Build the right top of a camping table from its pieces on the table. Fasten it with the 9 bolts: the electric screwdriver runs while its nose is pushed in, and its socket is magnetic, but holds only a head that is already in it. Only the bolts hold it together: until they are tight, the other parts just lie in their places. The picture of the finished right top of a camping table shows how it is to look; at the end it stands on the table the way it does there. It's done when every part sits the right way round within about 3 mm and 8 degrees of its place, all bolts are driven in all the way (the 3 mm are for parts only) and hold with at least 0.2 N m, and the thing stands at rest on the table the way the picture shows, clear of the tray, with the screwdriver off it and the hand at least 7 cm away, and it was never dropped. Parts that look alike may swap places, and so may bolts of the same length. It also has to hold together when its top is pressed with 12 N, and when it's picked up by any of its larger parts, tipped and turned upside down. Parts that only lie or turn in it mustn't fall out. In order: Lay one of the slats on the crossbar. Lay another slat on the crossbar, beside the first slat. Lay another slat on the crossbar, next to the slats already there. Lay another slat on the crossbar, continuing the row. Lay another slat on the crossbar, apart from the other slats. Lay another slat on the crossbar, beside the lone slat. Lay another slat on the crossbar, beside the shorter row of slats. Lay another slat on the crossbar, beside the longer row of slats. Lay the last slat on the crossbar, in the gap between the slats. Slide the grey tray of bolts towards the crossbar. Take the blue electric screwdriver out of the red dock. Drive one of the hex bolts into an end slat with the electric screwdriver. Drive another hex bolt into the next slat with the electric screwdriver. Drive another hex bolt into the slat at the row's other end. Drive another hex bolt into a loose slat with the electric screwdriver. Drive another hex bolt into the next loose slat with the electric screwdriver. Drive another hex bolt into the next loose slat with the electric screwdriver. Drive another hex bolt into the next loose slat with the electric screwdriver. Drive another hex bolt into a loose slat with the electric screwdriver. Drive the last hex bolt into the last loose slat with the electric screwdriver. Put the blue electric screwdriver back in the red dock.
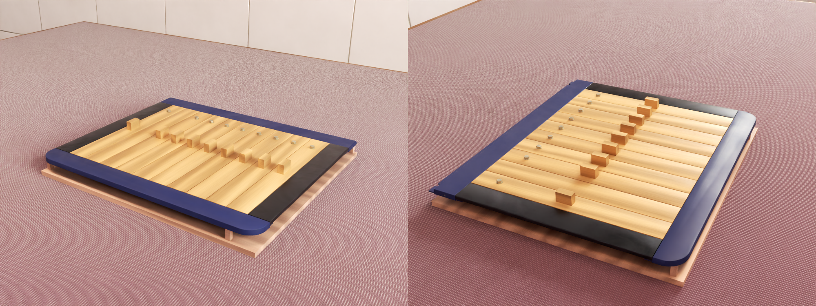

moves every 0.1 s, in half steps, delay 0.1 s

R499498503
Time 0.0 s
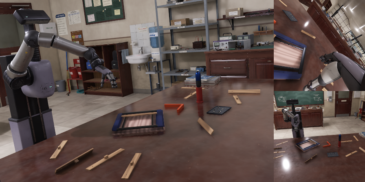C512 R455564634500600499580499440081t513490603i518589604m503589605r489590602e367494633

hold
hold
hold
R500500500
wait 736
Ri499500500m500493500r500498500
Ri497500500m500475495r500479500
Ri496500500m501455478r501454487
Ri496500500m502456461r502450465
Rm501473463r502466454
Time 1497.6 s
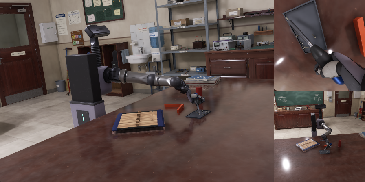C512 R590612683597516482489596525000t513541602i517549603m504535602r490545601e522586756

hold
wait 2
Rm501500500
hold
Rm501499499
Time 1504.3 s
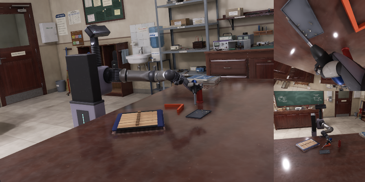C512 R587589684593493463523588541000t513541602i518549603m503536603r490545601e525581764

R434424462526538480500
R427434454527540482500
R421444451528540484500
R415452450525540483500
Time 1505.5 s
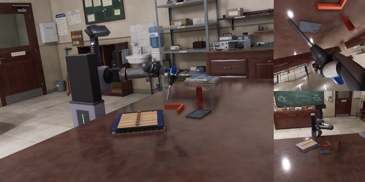C512 R547567664548495412577550539000t513541602i518549603m503536603r490545601e525572763

R393506490524534470500
R394514497524534470500
R394524504524534470500
R397530509524532470500
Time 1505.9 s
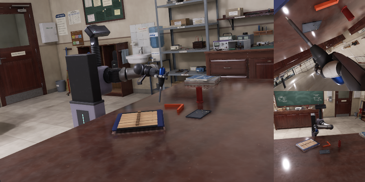C512 R530568662530501405590532529000t513541602i518549603m503536603r490545601e525570763

R405536511521528472500
R420542509518524476500
R446546506
R470542501508510493500m501498499
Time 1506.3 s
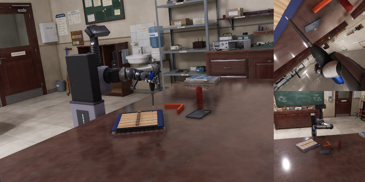C512 R514575663515508402598514516000t513541602i518549603m503536603r490545601e525568763

R488530500
hold
Rm500496497
hold
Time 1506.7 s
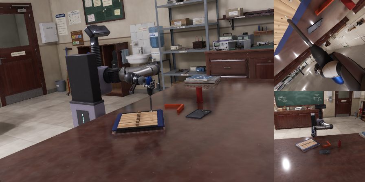C512 R510581663511511401599511513000t513541602i518549603m504536603r490545601e524568762

R499498503502500499500m500495497
Rm500494496
Rt497509496
Rm500498499
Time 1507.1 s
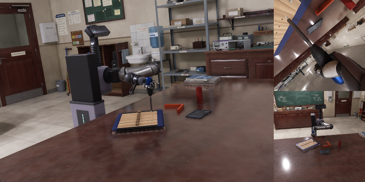C512 R510581663511511401599510513000t514541602i518549603m504535602r490545601e524568762

Rm500501501
Ri500493498m500502502
Rt499508497m500501501
Rm500499500
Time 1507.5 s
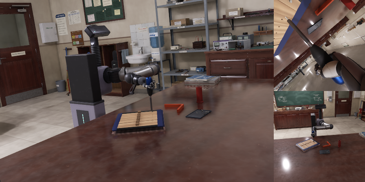C512 R511581663511512401599510513000t513541602i518549603m504535602r490545601e524568762

Rm500498499
hold
Rm500499500
Ri499494498m500501501
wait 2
Rm500499500
hold
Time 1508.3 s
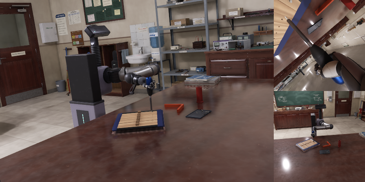C512 R510581663511512401599510513000t513541602i518548603m503536603r490545601e524568762

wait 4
Ri499493497
hold
hold
hold
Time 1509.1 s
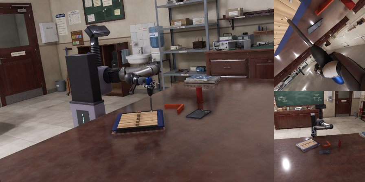C512 R511581663511512401599510513000t513541602i518548603m503536603r490545601e524568762

hold
hold
hold
hold
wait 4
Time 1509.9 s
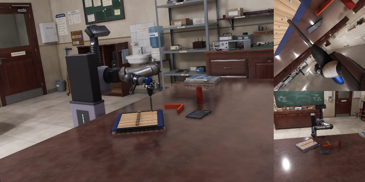C512 R511581663511512401599510513000t513541602i518548603m503536603r490545601e524568762

hold
hold
hold
hold
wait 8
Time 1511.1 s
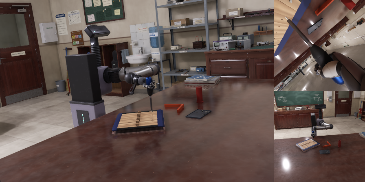C512 R511581663511512401599510513000t513541602i518548603m503536603r490545601e524568762

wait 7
Rm501500500
hold
Rm500499499
Rm500497498
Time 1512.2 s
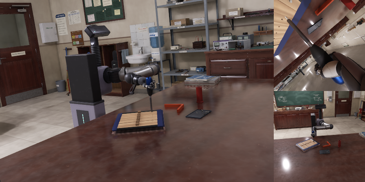C512 R511581663511512401599510513000t513541602i518548603m504536603r490545601e524568762

hold
Rm500499500
Rm500500501
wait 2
Rm501499499
hold
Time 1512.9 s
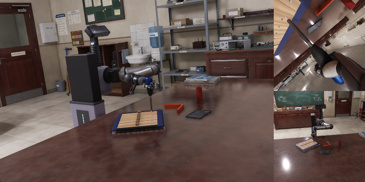C512 R511581663511512401599510513000t513541602i518548603m503536603r490545601e524568762

Rm500498499
Rm500497498
Rt499509496
Rm500499500
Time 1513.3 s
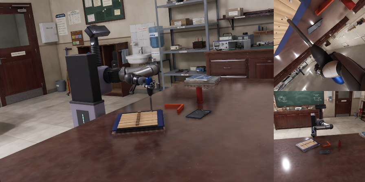C512 R511581663511512401599510513000t513541602i518548603m503536603r490545601e524568762

Rm500500501
hold
Rt499508497
Rm501498499
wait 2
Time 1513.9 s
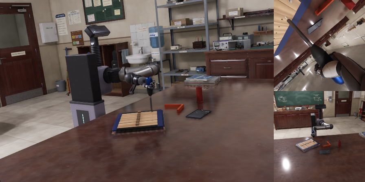C512 R511581663511512401599510513000t513541602i518548603m504536603r490545601e524568762

Rt499509496i500494498m500496497
hold
R499498498
R497500495m500496498
R498502492499500498500
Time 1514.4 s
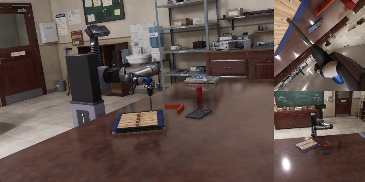C512 R511581663511512401599510513000t514541602i518548603m505535602r490545601e524568762

R498504492m500497499
R499504494m500501501
R499502494m500502501
R499502494m500499500
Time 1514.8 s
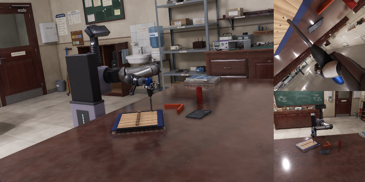C512 R510582661511511401599510512000t513541602i519548603m504535603r490545601e524568761

R499502494499500498500t499508497m500498499
R500504496
R499502498m500499500
Rm500501501
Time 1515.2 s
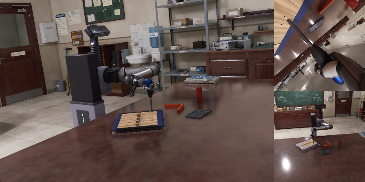C512 R510583660511510401599509512000t513541602i519548603m503535603r490545601e524568760

R499500503
Rm501500500
R499500503m501499499
Rm501498499
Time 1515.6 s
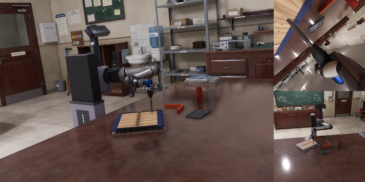C512 R510583660511510401599509512000t513541602i519548603m503536603r490545601e524568759

R499500503m500496498
R499502503
R499496503
Rm501500500
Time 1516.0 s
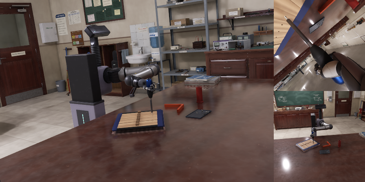C512 R510583660512510401599509512000t513541602i518548603m503535603r490545601e524568759

Rm501501501
Rm501500500
Rm500496498
Rm500495497
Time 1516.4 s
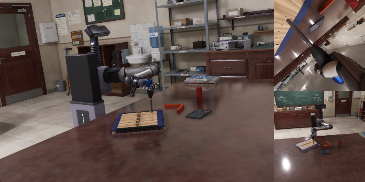C512 R510583660512510401599509512000t513541602i518548603m504537603r490545601e524568759

Rm500497498
Rm500499500
Rm500498499
Rm500499500
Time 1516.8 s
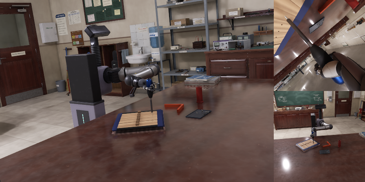C512 R510583660512510401599509512000t513541602i518548603m503535603r490545601e524568759

Rm501500500
hold
Rm501499499
Rm500496498
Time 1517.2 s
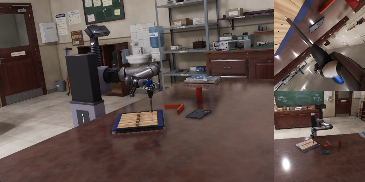C512 R510583660512510401599509512000t513541602i519548603m504537603r490545601e524568759

Rm500495497
Rm500496498
Rm500499500
Rm500498499
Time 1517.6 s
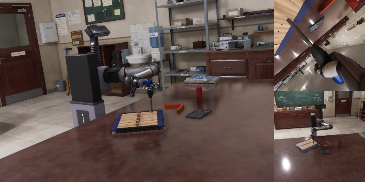C512 R510583660512510401599509512000t513541602i519548603m504535603r490545601e524568759

Rm500499500
Rm501500500
hold
Rm501499499
Rm500496498
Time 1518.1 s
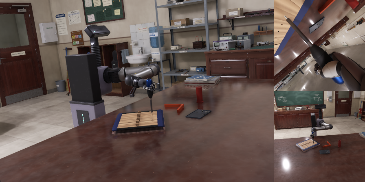C512 R510583660512510401599509512000t513541602i519548603m504537603r490545601e524568759

Rm500495497
Rm500496498
Rm500499499
Rm500498499
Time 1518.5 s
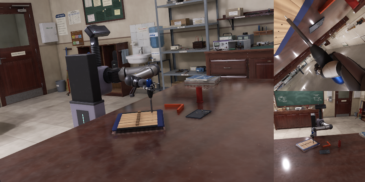C512 R510583660512510401599509512000t513541602i519548603m504535603r490545601e524568759

Rt500508496m501500500
hold
Rt500508497
Rm500496498
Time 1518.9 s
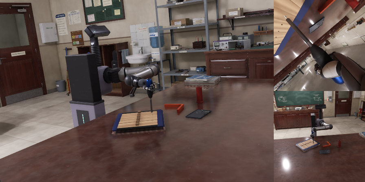C512 R510583660512510401599509512000t514541602i519548603m504536603r490545601e524568759

Rm500495497
Rm500496498
Rm500499500
Ri499493497
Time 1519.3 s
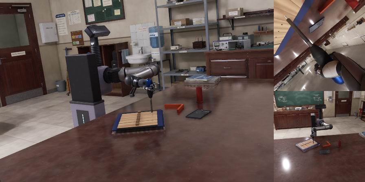C512 R510583660512510401599509512000t513541602i519548603m504535602r490545601e524568759

hold
Rm501500500
Ri499494498
Rm501499499
Rm500496498
